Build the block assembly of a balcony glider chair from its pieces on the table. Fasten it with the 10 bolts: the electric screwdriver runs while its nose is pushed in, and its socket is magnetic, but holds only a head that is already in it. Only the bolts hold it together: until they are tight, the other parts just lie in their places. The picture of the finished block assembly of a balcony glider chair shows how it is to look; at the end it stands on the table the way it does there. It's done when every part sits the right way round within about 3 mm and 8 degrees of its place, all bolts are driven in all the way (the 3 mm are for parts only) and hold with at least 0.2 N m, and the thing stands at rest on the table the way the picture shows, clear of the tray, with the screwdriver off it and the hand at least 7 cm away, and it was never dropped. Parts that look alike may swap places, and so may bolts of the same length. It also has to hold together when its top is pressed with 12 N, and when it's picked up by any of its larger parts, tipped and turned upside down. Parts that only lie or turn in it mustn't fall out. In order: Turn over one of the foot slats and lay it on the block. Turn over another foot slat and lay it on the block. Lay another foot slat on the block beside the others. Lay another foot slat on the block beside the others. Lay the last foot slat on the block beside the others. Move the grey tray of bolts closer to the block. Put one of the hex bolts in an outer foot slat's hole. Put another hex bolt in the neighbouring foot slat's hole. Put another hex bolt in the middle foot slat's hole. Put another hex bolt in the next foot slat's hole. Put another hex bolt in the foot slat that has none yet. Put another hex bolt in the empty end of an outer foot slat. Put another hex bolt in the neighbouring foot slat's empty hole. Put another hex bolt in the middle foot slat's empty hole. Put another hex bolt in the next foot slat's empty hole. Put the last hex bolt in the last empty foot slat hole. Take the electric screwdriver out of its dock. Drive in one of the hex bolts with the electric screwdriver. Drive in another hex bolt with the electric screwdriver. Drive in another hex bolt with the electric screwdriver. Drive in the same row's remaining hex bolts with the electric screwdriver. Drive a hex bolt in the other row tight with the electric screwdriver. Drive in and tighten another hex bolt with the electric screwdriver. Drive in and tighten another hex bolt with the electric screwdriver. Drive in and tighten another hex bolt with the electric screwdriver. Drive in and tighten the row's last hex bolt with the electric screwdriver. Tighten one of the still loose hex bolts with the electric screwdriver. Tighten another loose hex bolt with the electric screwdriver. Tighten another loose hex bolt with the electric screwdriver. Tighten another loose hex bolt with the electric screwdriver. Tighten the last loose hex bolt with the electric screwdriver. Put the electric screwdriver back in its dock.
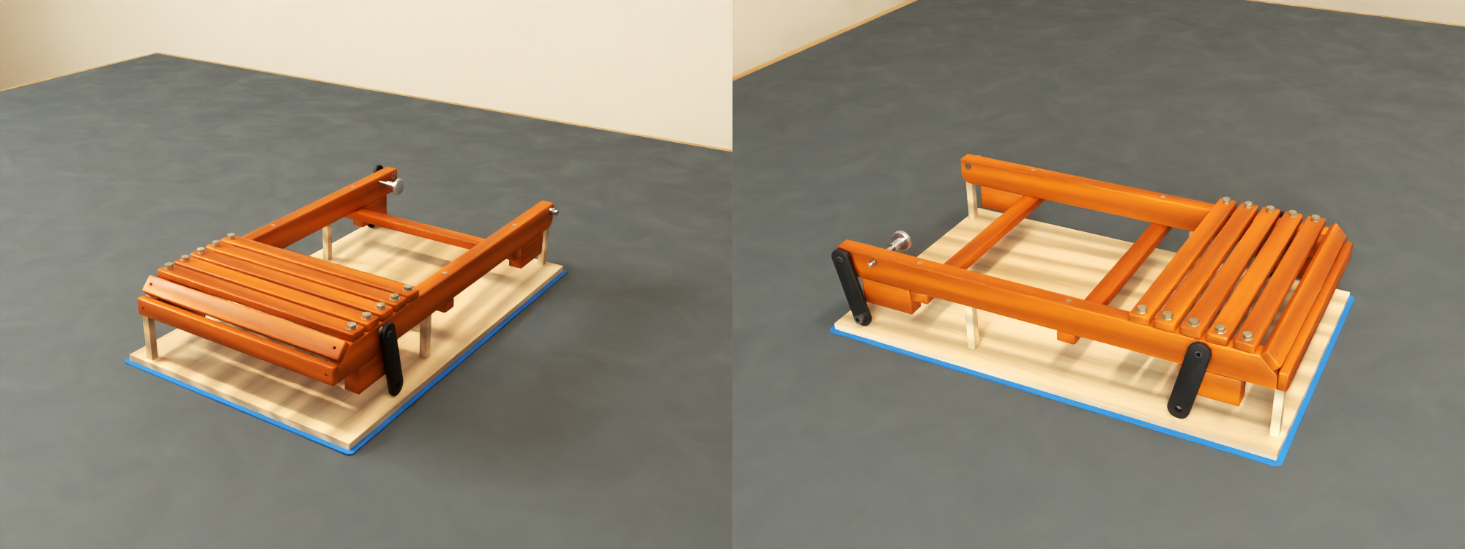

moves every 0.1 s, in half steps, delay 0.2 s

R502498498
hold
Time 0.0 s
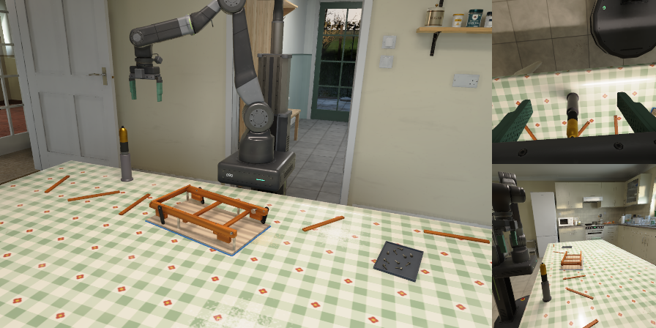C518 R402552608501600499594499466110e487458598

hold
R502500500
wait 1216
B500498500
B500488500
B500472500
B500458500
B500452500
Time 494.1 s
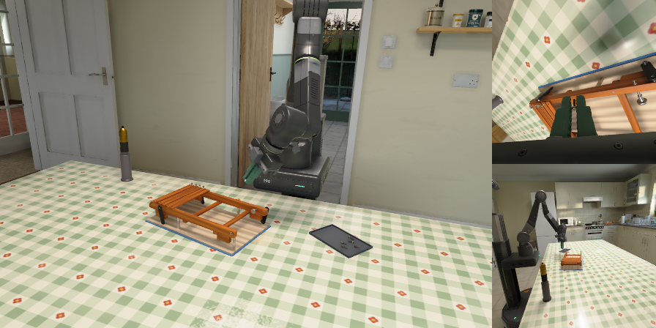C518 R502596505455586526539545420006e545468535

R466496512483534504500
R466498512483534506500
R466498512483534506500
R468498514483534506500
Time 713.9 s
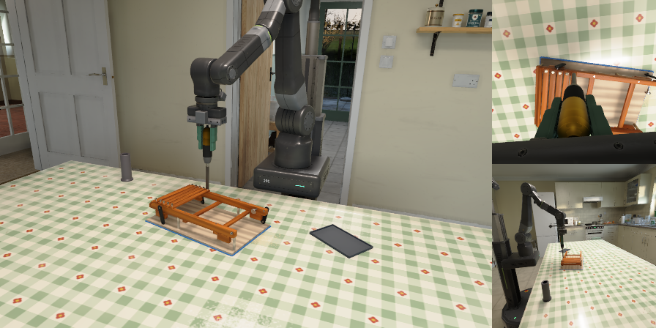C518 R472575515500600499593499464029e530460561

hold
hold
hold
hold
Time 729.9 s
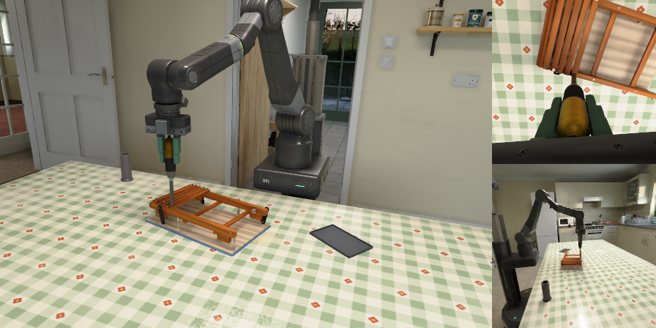C518 R450576482501600499598499479029e512474537

hold
hold
hold
hold
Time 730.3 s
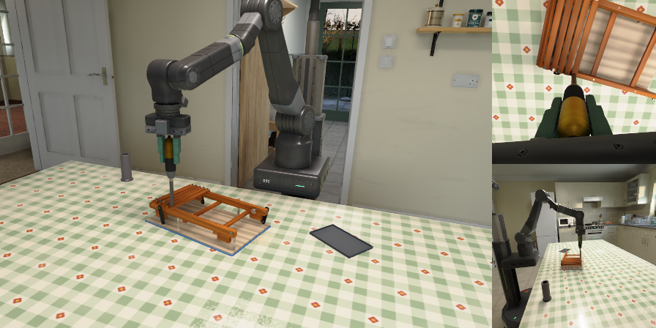C518 R450576482501600499598499479029e512474537

hold
hold
hold
hold
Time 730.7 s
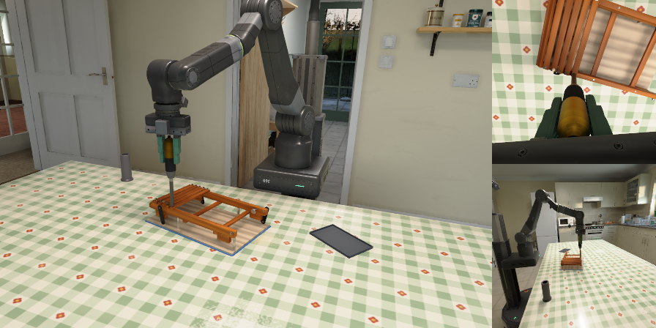C518 R450576482501600499598499479029e512474537

hold
hold
hold
hold
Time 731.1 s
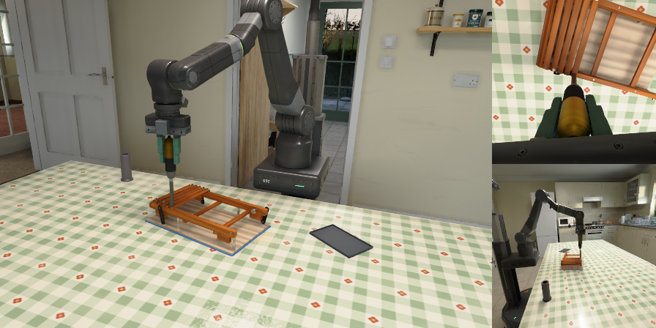C518 R450576482501600499598499479029e512474537

hold
hold
R502504502
R502498502
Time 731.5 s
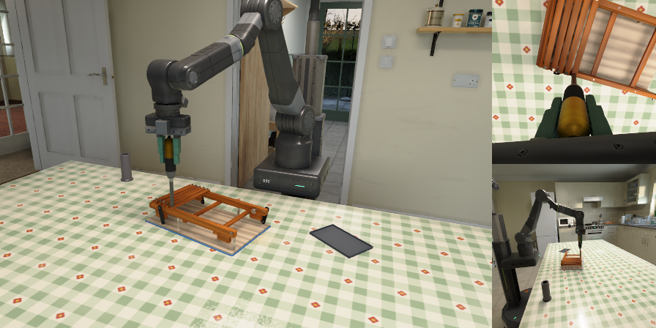C518 R450576482501600499598499479029e512474537

R502490500
R502482500
R500472500
R494476503
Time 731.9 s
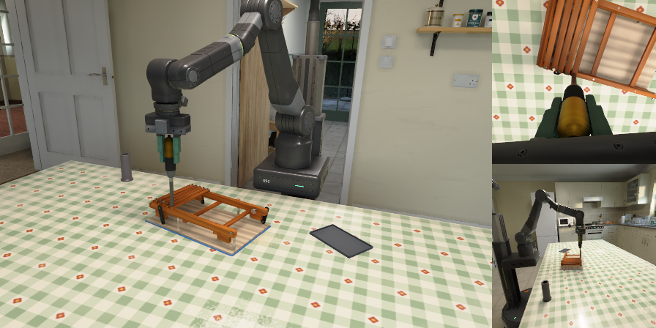C518 R450575482501600500598499479029e512474537

R489488505
hold
R498498500
hold
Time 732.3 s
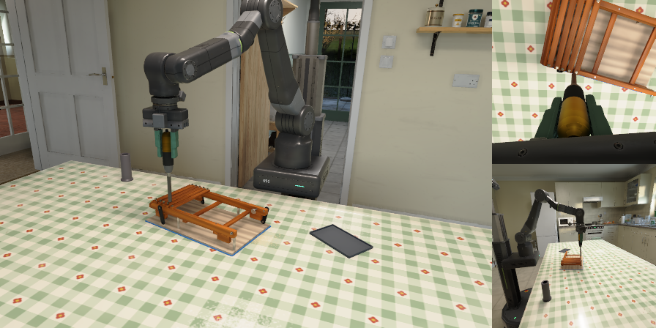C518 R448572483501600499598499479029e512474538

hold
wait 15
R502496502500504502500
R502496504500510502500
R499498506500518500500
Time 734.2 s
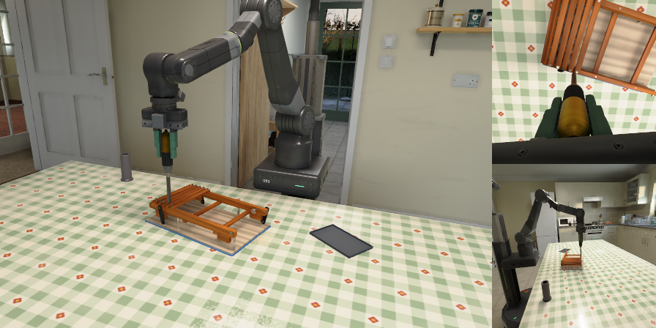C518 R448572482501600499598499478029e512474538

R497500508500526500500
R497500508500530500500
R499498510500532500500
R497498510500532500500
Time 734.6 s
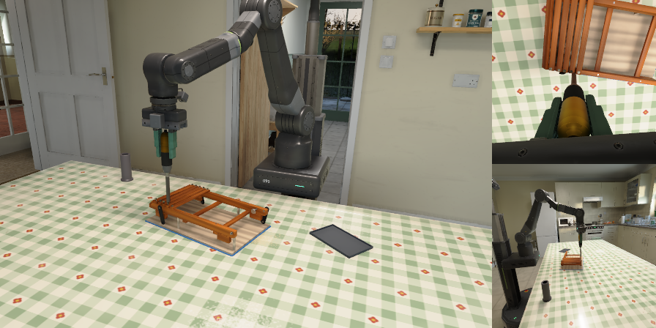C518 R447572484500600499592499461029e512474539

R497498508500530500500
R497500506500522500500
R499500506500512500500
R500500504
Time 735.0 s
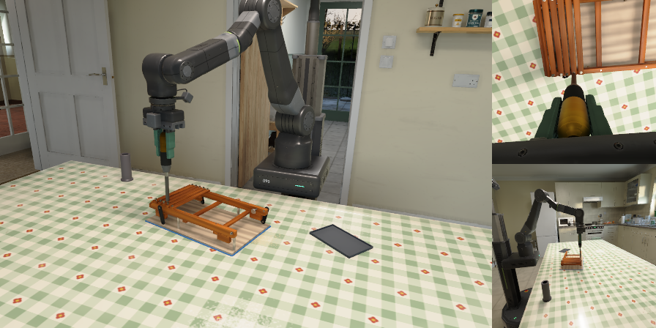C518 R446573485500600499582499443029e511474539

R502498502
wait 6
R504496500
hold
hold
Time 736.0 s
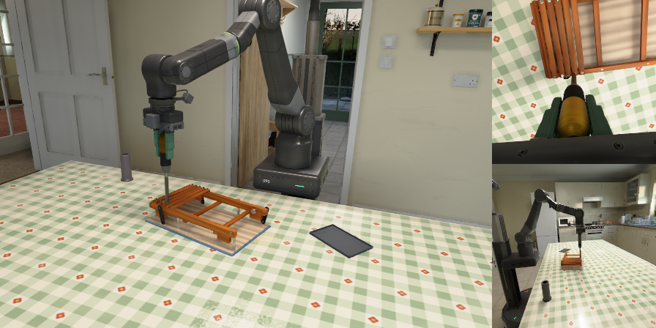C518 R446573485500600499581499441029e511474539

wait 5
R502498502
R504502502
R504504502
hold
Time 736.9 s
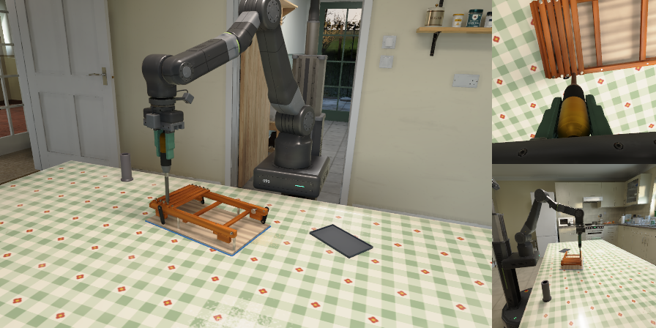C518 R446573486500600499581499441029e511474539

hold
R502498500
R504498500
R504498498
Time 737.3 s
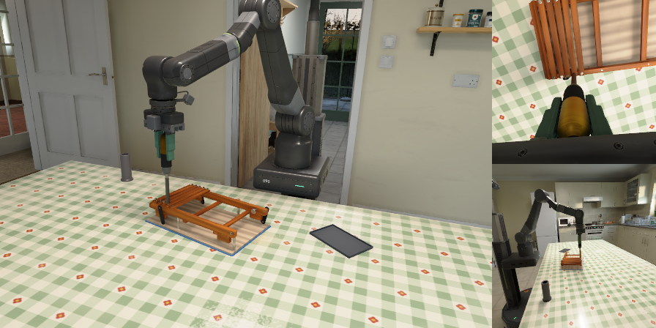C518 R447574486500600499581499441029e511474539

hold
R502498500
R502500500
hold
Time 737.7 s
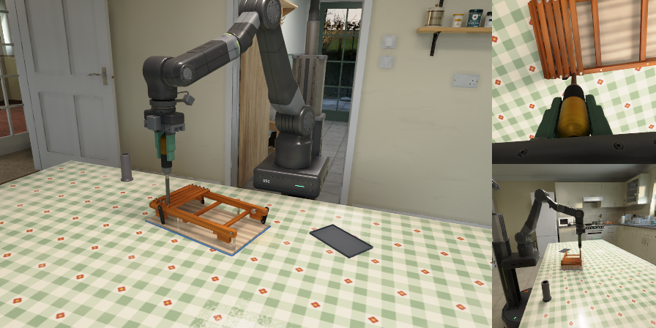C518 R447574485500600499581499441029e511474539

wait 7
R502502502
R502504502
R502506502
R502508502
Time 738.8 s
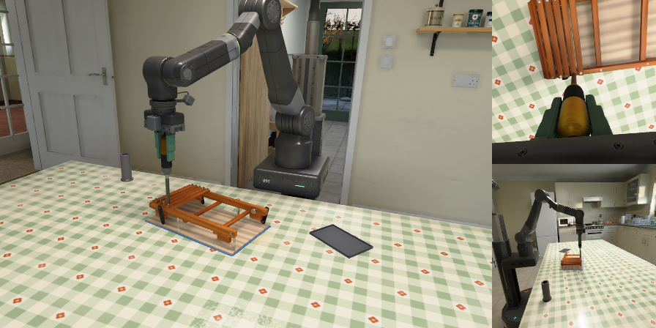C518 R447574485500600499581499441029e511474538

R502508502
hold
R502506502
hold
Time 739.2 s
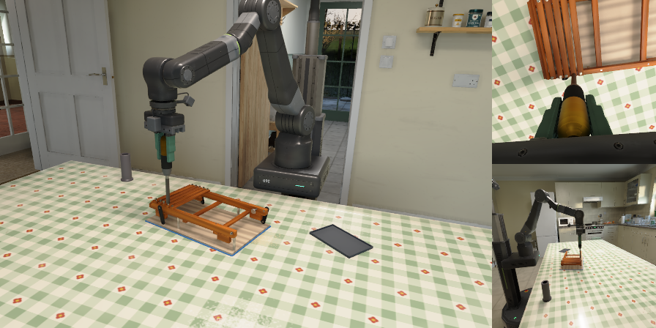C518 R447575485500600499581499441029e511474538

hold
hold
hold
hold
